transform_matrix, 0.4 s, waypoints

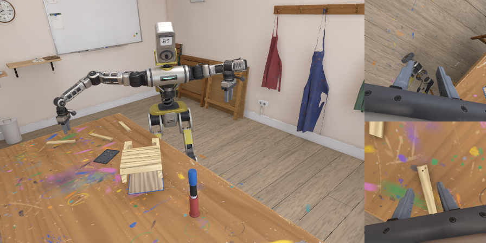R 109 -732 93, 0 0 -100, 99 -15 0, 46. L 380 332 284, 0 0 -100, 69 -72 0, 46. Base. Camera 1863 -213 868, -90 15 -42, 19 98 -6
right matrix: 0.148 0.989 -0.003 0.109 0.989 -0.148 -0.001 -0.732 -0.002 -0.002 -1.000 0.093; gripper: 0.046
left matrix: 0.722 0.692 -0.001 0.380 0.692 -0.722 -0.002 0.332 -0.002 0.001 -1.000 0.284; gripper: 0.046
base: 0.000 0.000 0.000

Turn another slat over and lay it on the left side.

right matrix: 0.156 0.988 -0.003 0.107 0.988 -0.156 -0.003 -0.734 -0.003 -0.002 -1.000 0.014
left matrix: 0.722 0.692 -0.001 0.380 0.692 -0.722 -0.002 0.332 -0.003 0.001 -1.000 0.283
